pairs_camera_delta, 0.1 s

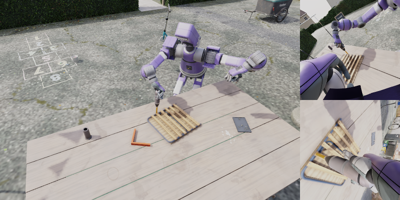R 49 10 1349, -20 96 -17, 92 24 30, 0, tips 70 93 79, 21 40 86, 5 39 75, -12 43 47. L 563 -123 1303, 1 77 64, 100 4 -6, 4, tips 18 -33 107, 18 -61 108, 6 -43 74, -10 -40 66. Base. Camera 1063, -1 -76 -64

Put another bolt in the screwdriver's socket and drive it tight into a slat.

R: position x=+0 y=-2 z=+0 rotation rx=+0.4 ry=-0.1 rz=+0.0 thumb thumb_x=-5 thumb_y=+2 thumb_z=+2 index index_x=+0 index_y=-2 index_z=-6 middle middle_x=+0 middle_y=+1 middle_z=-6 ring ring_x=-1 ring_y=+3 ring_z=-1 | L: position x=+0 y=+0 z=+0 grip=+1 thumb thumb_x=+0 thumb_y=+0 thumb_z=+0 index index_x=+0 index_y=+0 index_z=+0 middle middle_x=+0 middle_y=+0 middle_z=+0 ring ring_x=+0 ring_y=+0 ring_z=+0 | base forward=+0 left=+0 turn_left=+0.0
